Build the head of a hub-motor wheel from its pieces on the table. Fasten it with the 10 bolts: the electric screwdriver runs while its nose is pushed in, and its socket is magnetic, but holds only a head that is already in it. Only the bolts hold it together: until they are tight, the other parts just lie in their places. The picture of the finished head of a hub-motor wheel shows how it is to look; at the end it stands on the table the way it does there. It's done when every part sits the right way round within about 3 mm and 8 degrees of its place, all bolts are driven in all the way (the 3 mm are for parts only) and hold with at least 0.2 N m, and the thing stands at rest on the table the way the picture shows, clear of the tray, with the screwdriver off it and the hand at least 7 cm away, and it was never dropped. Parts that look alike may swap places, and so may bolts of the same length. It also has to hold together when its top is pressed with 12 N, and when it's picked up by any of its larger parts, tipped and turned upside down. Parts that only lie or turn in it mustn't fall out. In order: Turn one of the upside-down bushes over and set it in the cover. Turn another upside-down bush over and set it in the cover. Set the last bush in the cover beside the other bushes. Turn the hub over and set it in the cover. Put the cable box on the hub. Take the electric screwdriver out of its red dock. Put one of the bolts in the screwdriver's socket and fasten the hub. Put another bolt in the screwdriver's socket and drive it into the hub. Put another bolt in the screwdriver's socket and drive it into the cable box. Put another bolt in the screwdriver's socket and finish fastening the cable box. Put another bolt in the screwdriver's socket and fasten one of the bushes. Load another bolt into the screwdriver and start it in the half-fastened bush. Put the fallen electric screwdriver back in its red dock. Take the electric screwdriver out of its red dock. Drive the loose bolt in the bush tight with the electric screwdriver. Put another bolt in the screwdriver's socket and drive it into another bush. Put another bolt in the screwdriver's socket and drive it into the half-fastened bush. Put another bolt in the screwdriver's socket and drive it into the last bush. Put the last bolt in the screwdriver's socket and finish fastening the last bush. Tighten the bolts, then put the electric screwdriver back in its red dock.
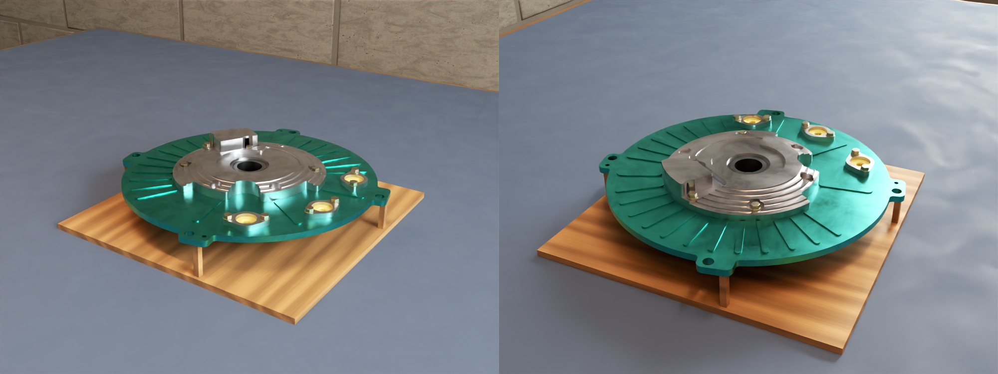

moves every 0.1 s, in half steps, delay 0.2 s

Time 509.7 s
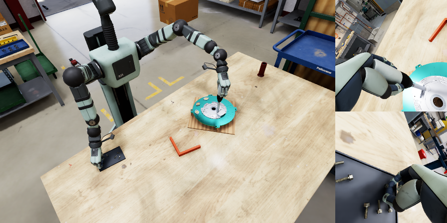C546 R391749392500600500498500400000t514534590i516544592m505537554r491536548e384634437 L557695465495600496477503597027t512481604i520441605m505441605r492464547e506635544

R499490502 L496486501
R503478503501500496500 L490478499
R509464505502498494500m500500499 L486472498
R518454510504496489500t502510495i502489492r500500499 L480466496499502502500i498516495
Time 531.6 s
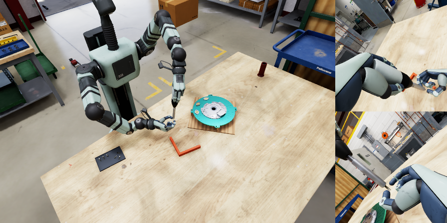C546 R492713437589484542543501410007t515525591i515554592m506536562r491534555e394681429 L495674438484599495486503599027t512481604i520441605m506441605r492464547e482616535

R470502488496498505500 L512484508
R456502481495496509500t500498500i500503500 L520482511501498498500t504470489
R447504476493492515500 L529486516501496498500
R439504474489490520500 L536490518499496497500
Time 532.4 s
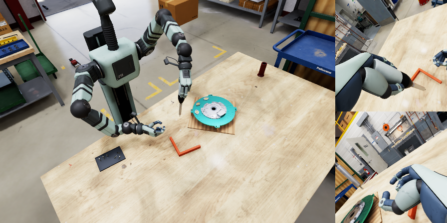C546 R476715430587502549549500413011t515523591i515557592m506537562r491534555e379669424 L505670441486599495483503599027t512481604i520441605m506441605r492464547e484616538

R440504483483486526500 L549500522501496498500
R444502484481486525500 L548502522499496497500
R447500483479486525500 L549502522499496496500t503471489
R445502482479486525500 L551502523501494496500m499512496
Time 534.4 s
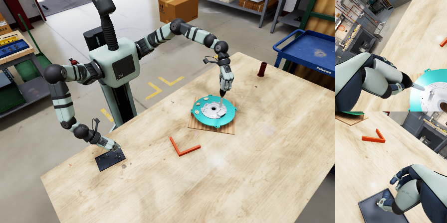C546 R411730408517594531588501452011t515523591i515557592m506537562r491534555e365629438 L560683463495600495466503594027t513481604i520441605m505442605r492464547e504633541

R447532487473486512500 L518526510t502471489
R453532489477488512500 L509518505
R463530490480490508500 L505512504
R475524492485494506500 Lm500513495
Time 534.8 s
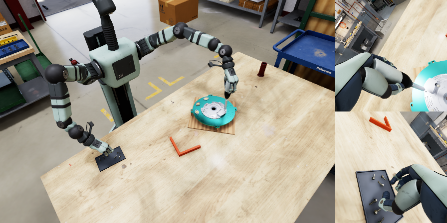C546 R399736404504599512592500461011t515523591i515557592m506537562r491534555e365630438 L567691466496600495463503593027t513481604i520441605m505442605r492464547e507638541

R486520498492496504500 L499498504
R494512500496498501500
hold
hold
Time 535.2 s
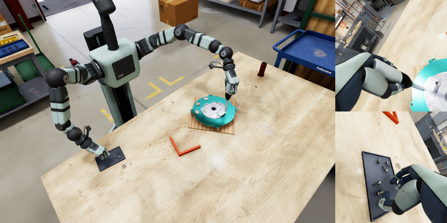C546 R393742402499600501594501467011t515523591i515557592m506537562r491534555e365633435 L568693466496600495464504593027t512481604i520441605m505441605r492464547e508639540

hold
hold
hold
hold
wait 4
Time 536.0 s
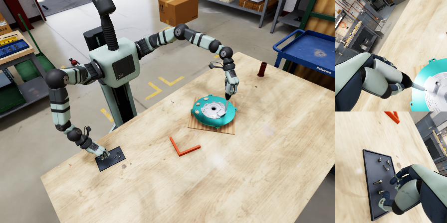C546 R393743402499600500594501467011t515523591i515557592m506537562r491534555e365634435 L568693466496600495463504593027t512481604i520441605m505441605r492464547e508639540

hold
hold
hold
Li498516495
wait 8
Lm501513495
hold
hold
hold
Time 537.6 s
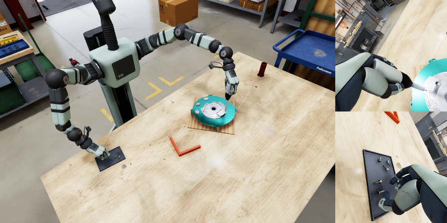C546 R393743402499600500594501467011t515523591i515557592m506537562r491534555e365634435 L568693466496600495463504593027t512481604i520441605m505441605r492464547e508639540

Lm499512495
hold
hold
Lt504471489m499513495
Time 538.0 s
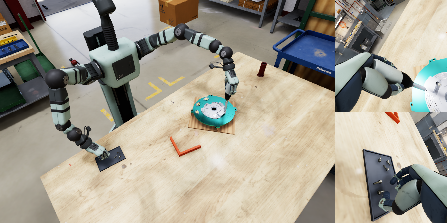C546 R393743402499600500594501467011t515523591i515557592m506537562r491534555e365634435 L568693466496600495463504593027t512481604i520441605m506441605r492464547e508639540

hold
hold
hold
Lt504471489
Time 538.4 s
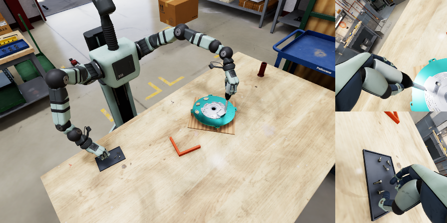C546 R393743402499600500594501467011t515523591i515557592m506537562r491534555e365634435 L568693466496600495463504593027t512481604i520441605m506441605r492464547e508639540

L499498504
L498500506
L498502506t504471489
L498502506
hold
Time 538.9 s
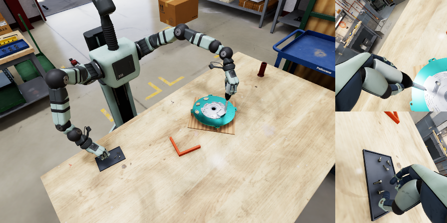C546 R393743402499600500594501467011t515523591i515557592m506537562r491534555e365634435 L568694466496600495463504593027t512481604i520441605m506441605r492464547e508639541

hold
Lt504471489
hold
hold
hold
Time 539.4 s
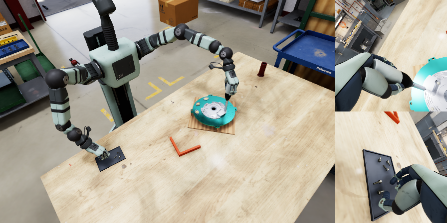C546 R393743402499600500594501467011t515523591i515557592m506537562r491534555e365634435 L569694467496600495463504593027t512481604i520441605m506441605r492464547e508639541

hold
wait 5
Lt504471489
hold
hold
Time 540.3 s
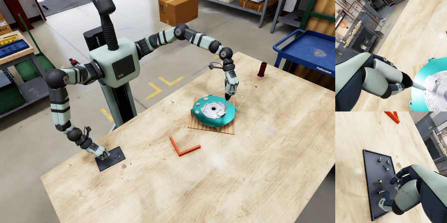C546 R393743402499600500594501467011t515523591i515557592m506537562r491534555e365634435 L568694467496600495463504593027t513481604i520441605m506441605r492464547e508639541

L499496504
hold
hold
hold
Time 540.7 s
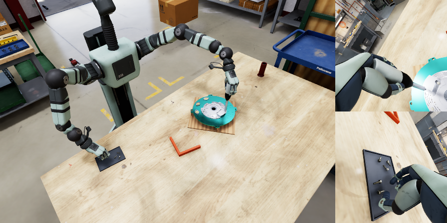C546 R393743402499600500594501467011t515523591i515557592m506537562r491534555e365634435 L569694467496600495463504593027t514481604i520441605m506442605r492464547e508640541

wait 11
Lt502471489
hold
hold
hold
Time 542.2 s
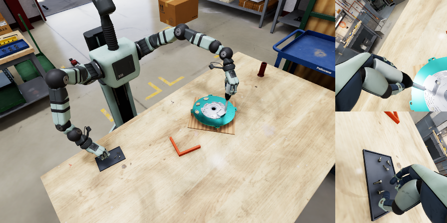C546 R393743402499600500594501467011t515523591i515557592m506537562r491534555e365634435 L569694467496600495463504593027t513481604i520441605m506442605r492464547e508640541

hold
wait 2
L499496502
hold
L497500501
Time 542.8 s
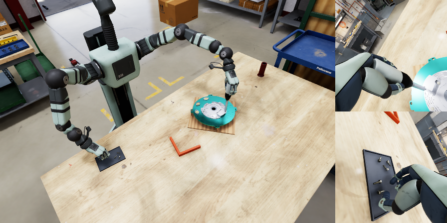C546 R393743402499600500594501467011t515523591i515557592m506537562r491534555e365634435 L569694467496600495463504593027t513481604i520441605m506442605r492464547e508640541

L497502503
hold
hold
hold
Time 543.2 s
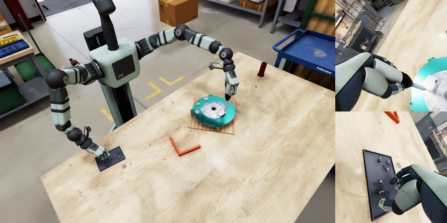C546 R393743402499600500594501467011t515523591i515557592m506537562r491534555e365634435 L569695467496600495464503593027t513481604i520441605m506442605r492464547e508640541

hold
hold
hold
hold
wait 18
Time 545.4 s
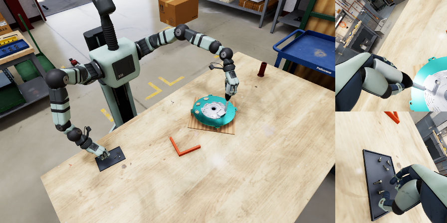C546 R393743402499600500594501467011t515523591i515557592m506537562r491534555e365634435 L569695467496600495463504593027t513481604i520441605m506442605r492464547e508640541

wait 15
L497494503
L497496503
L499498504
hold
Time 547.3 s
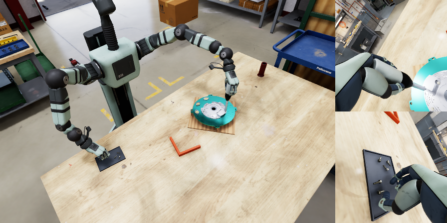C546 R393743402499600500594501467011t515523591i515557592m506537562r491534555e365634435 L569695467496600495463504593027t513481604i520441605m506441605r492464547e508640541

L499498504
hold
hold
hold
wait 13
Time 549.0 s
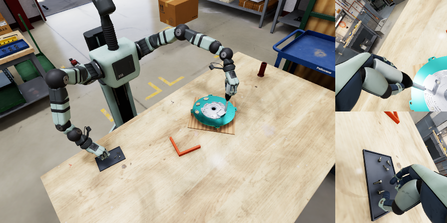C546 R393743402499600500594501467011t515523591i515557592m506537562r491534555e365634435 L569695467496600495463504593027t513481604i520441605m506441605r492464547e509640541

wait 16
Lt503470489
hold
hold
hold
L495496503
hold
L496494501
hold
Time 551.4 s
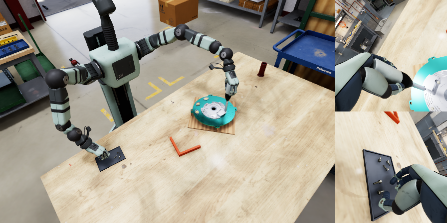C546 R393743402499600500594501467011t515523591i515557592m506537562r491534555e365634435 L569695467496600495463504593027t513481604i520441605m506441605r492464547e508640541

L497496501
L497498503
L497498503
hold
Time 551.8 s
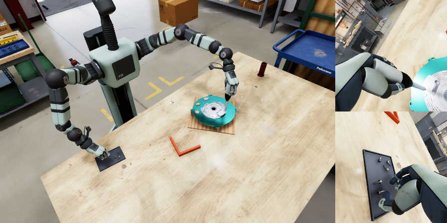C546 R393743402499600500594501467011t515523591i515557592m506537562r491534555e365634435 L569695467496600495463504593027t513481604i520441605m506441605r492464547e508640541

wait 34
L497498501t502473490i497514496m500511496
L497502501t501478493i498512497m500509497
L497508503t501481495i498510498m500507498
L499510504t501484496i499508499m500506499
L499510504t501485497i499507499m500505499
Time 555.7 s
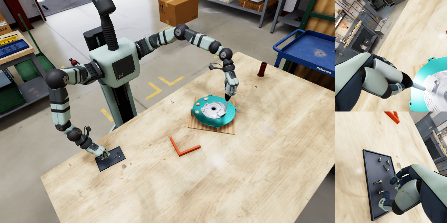C546 R393743402499600500594501467011t515523591i515557592m506537562r491534555e365634435 L568695466496600495463504593027t513481604i519441605m506441605r492464547e508640541

L499512504t501487497
Lt501488497m500504498
L499512504i499506499
Lt501489498
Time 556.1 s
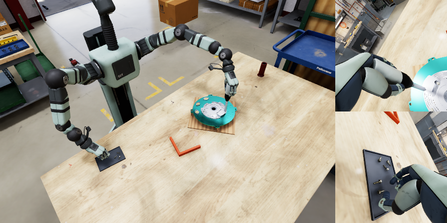C546 R393743402499600500594501467011t515523591i515557592m506537562r491534555e365634435 L568696466497600494463504593028t512482604i519441606m506441606r492464547e509640541

hold
Lm500504499
Lt501490498
hold
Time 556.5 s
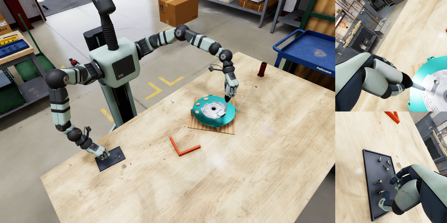C546 R393743402499600500594501467011t515523591i515557592m506537562r491534555e365634435 L568697466496600495463504593029t512482604i519440606m506441605r492464547e509641541

Lt501488498
L499502504t502479494i499511497m499509497r500500501
L499504504t503469489i499517495m499514495
L497506503t504468487i499517494m499515494
L499508502t504467487i498518494m499515494
L499508502r500500499
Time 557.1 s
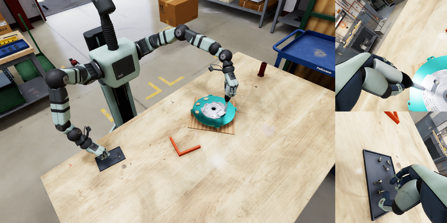C546 R392743402499600500594501467011t515523591i515557592m506537562r491534555e365634435 L568698467496600494463504593027t512481604i520441605m506441605r492464548e509641541

hold
L499508504
L499508504
L499510504
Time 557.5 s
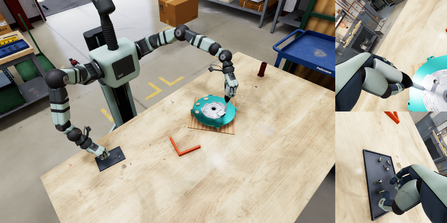C546 R393743402499600500594501467011t515523591i515557592m506537562r491534555e365634435 L568698466496600494463504593027t512481604i520441605m506441605r492464547e509641541

hold
hold
hold
L499510502
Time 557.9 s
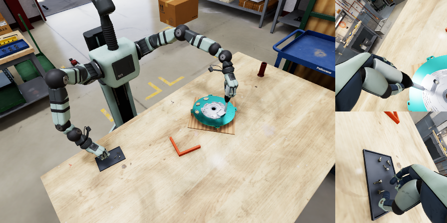C546 R392743402499600500594501467011t515523591i515557592m506537562r491534555e365634435 L568698467497600494463504593027t512481604i520441605m506441605r492464547e509641541

hold
hold
hold
L499510504
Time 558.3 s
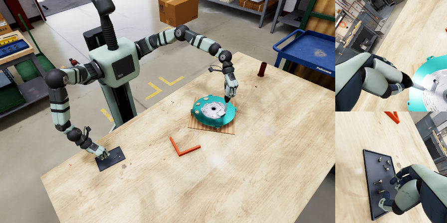C546 R392743402499600500594501467011t515523591i515557592m506537562r491534555e365634435 L568698466497600494463504593027t512481604i520441605m506442605r492464547e509641541

hold
hold
hold
L499510504
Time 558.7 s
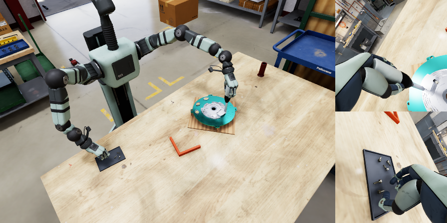C546 R392743402499600500594501467011t515523591i515557592m506537562r491534555e365634435 L568699466497600494463504593027t512481604i520441605m506442605r492464547e509641541

hold
Lm499515495
L499510502
hold
